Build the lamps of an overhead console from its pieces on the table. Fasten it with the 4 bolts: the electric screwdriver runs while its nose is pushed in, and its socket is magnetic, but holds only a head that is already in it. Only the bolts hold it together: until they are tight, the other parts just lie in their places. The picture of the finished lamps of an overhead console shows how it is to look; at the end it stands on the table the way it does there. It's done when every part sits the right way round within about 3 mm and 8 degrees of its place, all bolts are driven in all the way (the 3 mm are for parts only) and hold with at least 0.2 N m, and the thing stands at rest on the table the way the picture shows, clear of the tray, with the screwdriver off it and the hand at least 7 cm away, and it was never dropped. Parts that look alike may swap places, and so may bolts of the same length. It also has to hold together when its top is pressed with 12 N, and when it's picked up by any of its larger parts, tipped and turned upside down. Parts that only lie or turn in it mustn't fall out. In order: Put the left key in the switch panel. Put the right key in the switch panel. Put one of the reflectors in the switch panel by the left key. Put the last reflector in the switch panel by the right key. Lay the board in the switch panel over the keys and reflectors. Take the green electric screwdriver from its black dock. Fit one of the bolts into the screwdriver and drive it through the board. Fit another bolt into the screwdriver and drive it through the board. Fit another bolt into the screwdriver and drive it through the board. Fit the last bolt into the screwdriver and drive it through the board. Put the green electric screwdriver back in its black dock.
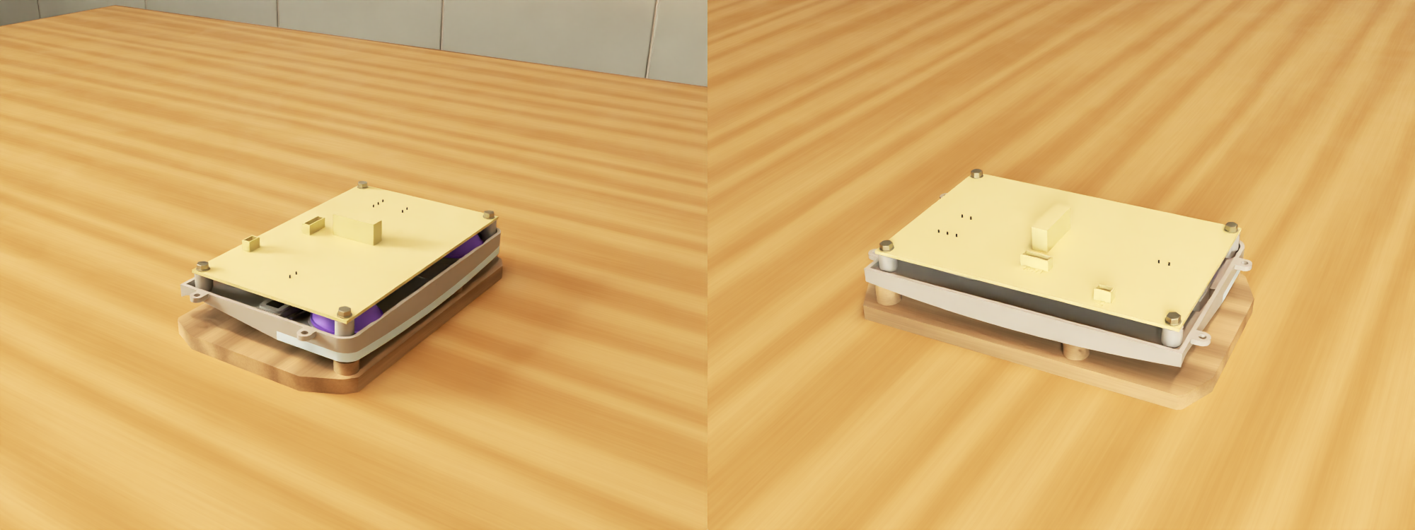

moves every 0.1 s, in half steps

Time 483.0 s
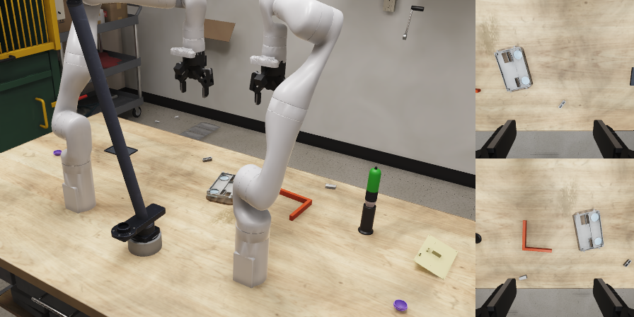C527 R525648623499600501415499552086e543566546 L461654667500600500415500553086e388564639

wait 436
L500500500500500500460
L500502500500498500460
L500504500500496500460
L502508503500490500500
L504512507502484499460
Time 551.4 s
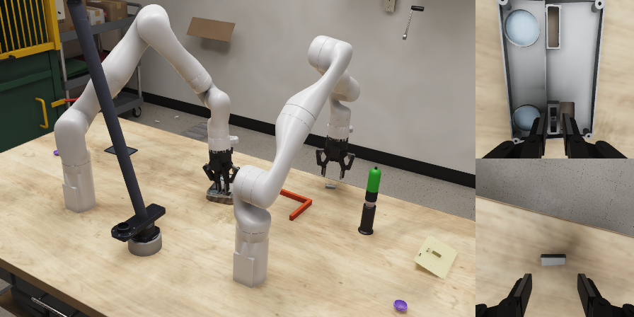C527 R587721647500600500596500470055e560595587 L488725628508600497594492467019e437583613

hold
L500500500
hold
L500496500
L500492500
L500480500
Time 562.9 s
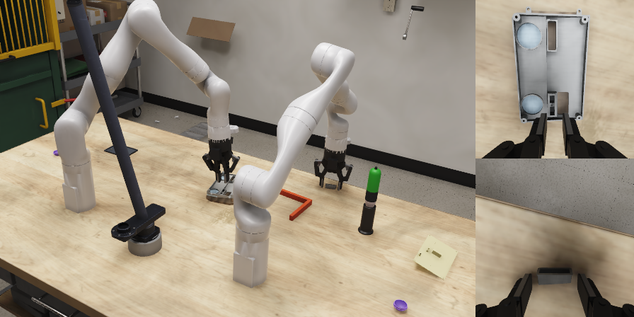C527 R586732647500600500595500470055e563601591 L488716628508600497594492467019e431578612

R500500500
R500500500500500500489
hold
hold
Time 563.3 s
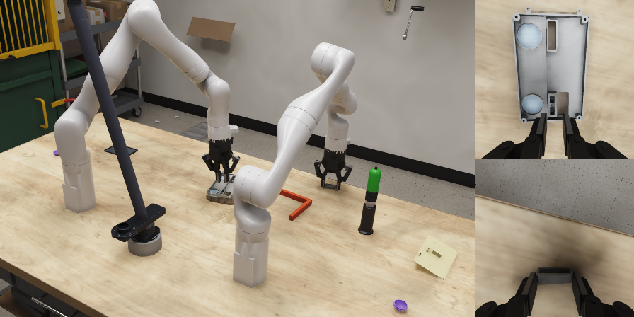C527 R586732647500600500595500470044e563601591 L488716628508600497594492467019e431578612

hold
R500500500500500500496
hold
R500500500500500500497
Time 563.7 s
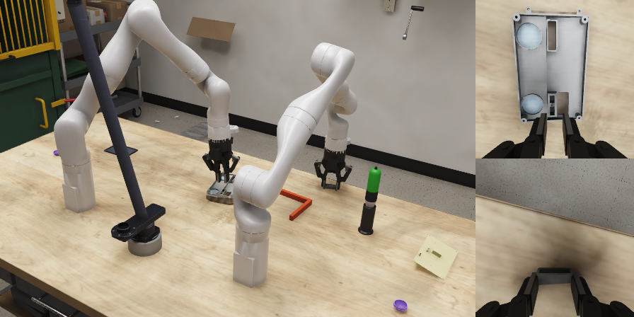C527 R586732647500600500595500470037e563601591 L488716628508600497594492467019e431578612

hold
R500500500500500500490
R500500500500500500490
R500500500500500500490
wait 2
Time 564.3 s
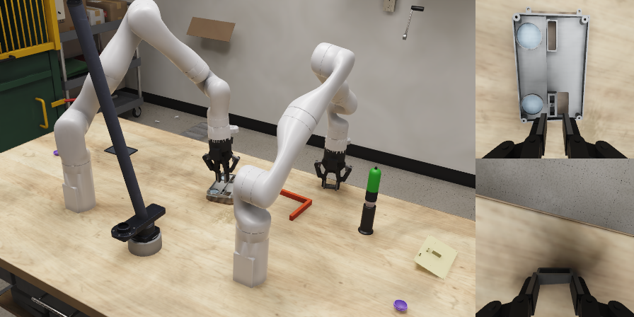C527 R586732647500600500595500470037e563601591 L488716628508600497594492467019e431578612

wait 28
R500498500
R502496499
R500490500
R498484501
R492474503501496502500 L500498500
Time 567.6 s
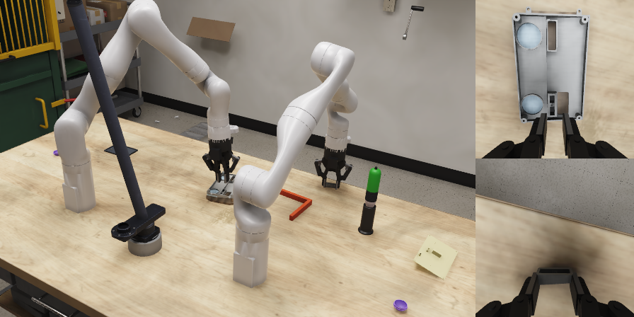C527 R586731647500600500595500470037e563600590 L488716628508600497594492467019e431578612

R485464502502490503500 L500494500
R478454502504484507500 L502484503
R468452501506478510500 L505472504499500498500
R458454501510472512500 L511458510496502493500
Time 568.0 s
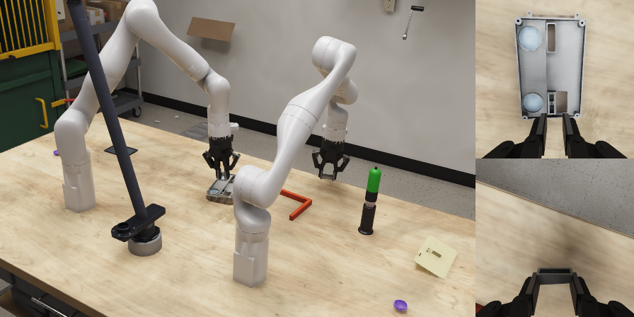C527 R582722647497600503598504479037e563595584 L488714628508600497594491467019e429577612

R448456504514464515500 L516448518494504490500
R444456505515460516500 L524442530491506486508
R438456506518458517500 L531440537488508481500
R436456507520458516500 L533442545486508478500
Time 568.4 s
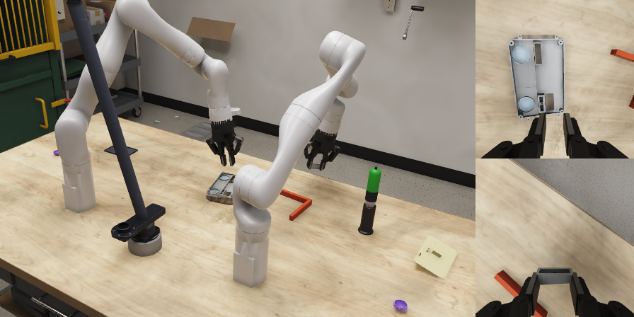C527 R569711648483598512598516512037e566590575 L493701634518598490591480464028e421572620

R440456507521460515500 L537444547486508474500e469490555
R440458507523460514500 L541446550486508474500
R442458509525460513500 L544448550485508472500
R435458510525460513500 L544450550485510472500
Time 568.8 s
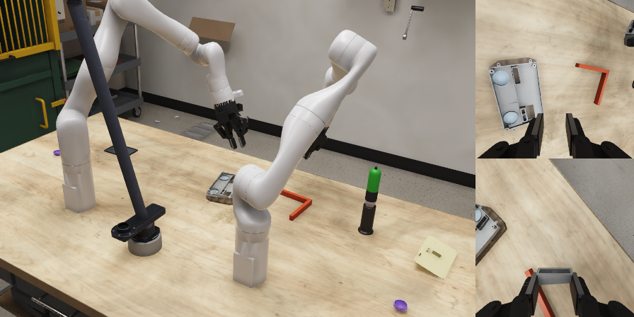C527 R555702650469593521588519544037e571588566 L502689644535591479583459462027e415571631

R434458509526460512500 L544452550486508471500
R436458507528462511500 L543452549487508473500
R442456509530464510500 L542456547487508473500
R446458508529466508500 L543464541488506474500
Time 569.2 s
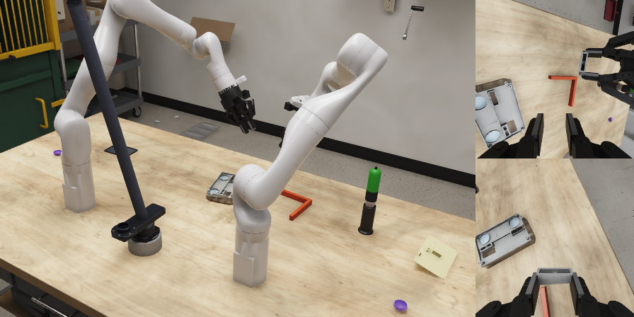C527 R542692652456585529570512570037e576589559 L511678654551580469570440461027e413573644

R449466509526470507500 L543474534491504478500
R456474505523476507500 L540488522492504484500
R466478503518482505500 L534506509495504489500
R479484501511490502500 L528518496496502493500
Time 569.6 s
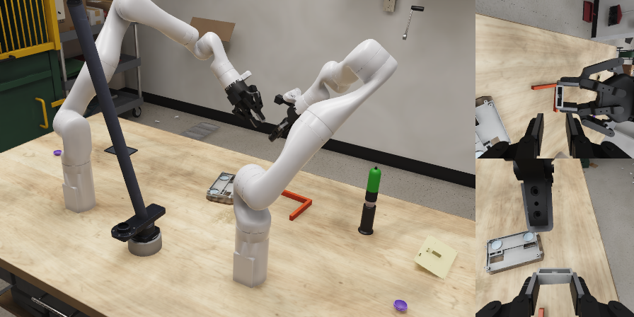C527 R532685653447578534555501583037e581592554 L519675659559572463561430462027e415578652

R487492501506494501500 L522520493
L514516491
R498500501501498502500 L507508493
L503502498
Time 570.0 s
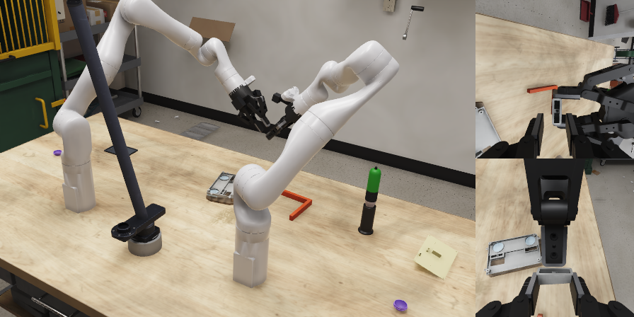C527 R531684653446577534553499585037e582593554 L523678658560571462560429463027e418580654

hold
L500500500
hold
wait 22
L502500499
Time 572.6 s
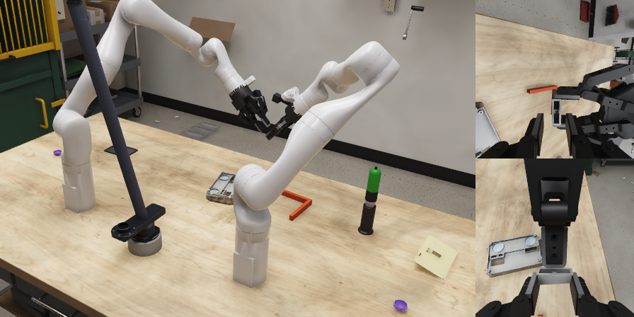C527 R531684653446577534553499585037e582593554 L523679658560571462560429463027e418580654

L505502497
L508506495
L510510494
L513512494503502501500
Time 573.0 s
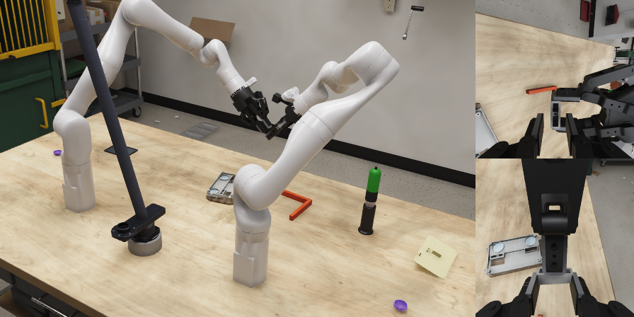C527 R531684653446577534553499585037e582593554 L524680657560571462560429463027e419581654

L513510494
L511510495500500500500
L506508498
L503504498
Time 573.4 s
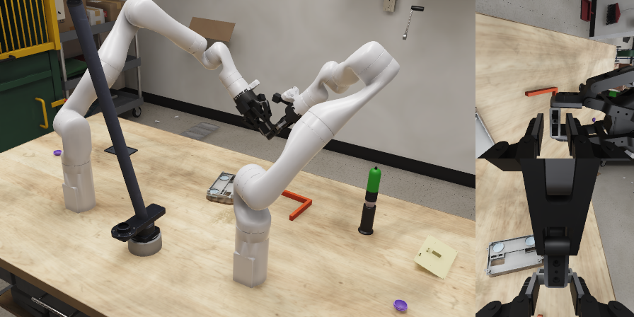C527 R530684653446577534553499585037e582593554 L526682656559571462560430462027e421582654

L502500499
hold
L500500500500500500491
hold
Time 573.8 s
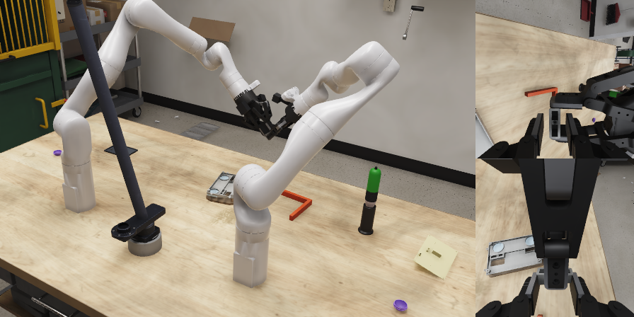C527 R531684653446577534553499585037e582593554 L527682656559571462560430462027e421582654

hold
hold
L500500500500500500497
hold
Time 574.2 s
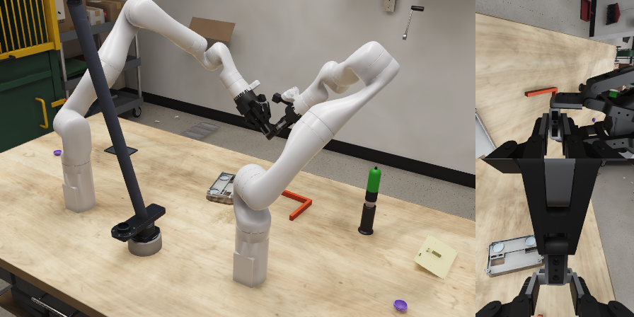C527 R531684653446577534553499585037e582593554 L527682656559571462560430462015e421582654

L500500500500500500497
hold
L500500500500500500494
L500500500500500500494
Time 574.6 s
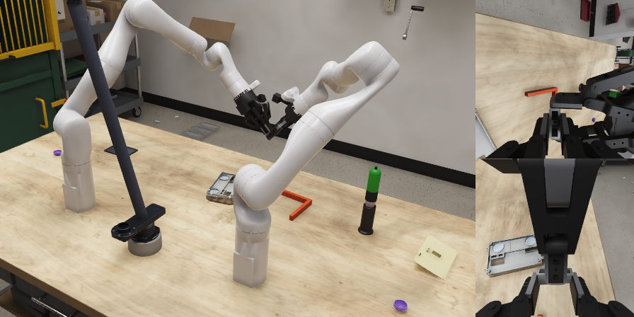C527 R531684653446577534553499585037e582593554 L527682656559571462560429462013e421582654

L500500500500500500494
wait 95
R500500500500500500518
hold
hold
